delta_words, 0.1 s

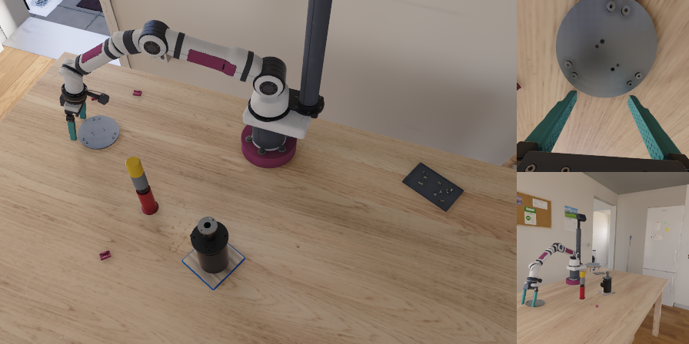R -571 1086 948, -26 97 3, -11 0 -99, 78. Camera 1118, 0 82 58, 100 1 0

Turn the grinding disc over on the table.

R left 1 down 11 tipaway 0
